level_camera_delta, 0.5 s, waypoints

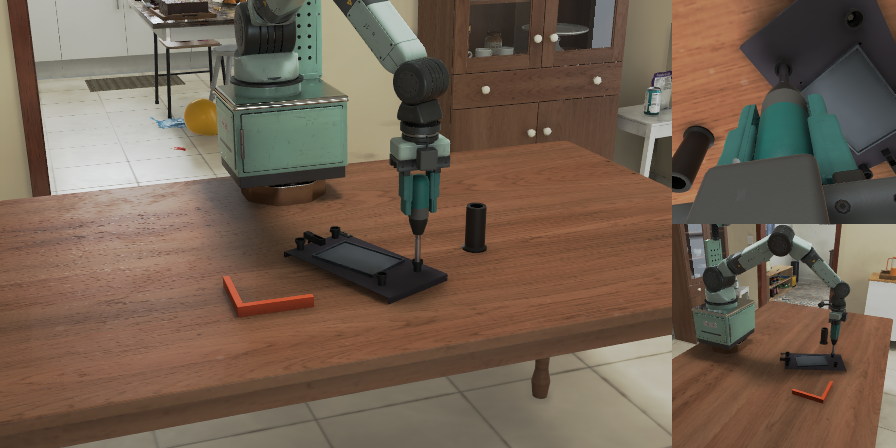R 142 546 1547, 0 100 0, -96 0 -27, 37. Camera 685, 0 35 94, 100 1 0

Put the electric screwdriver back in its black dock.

R506463505500497500463
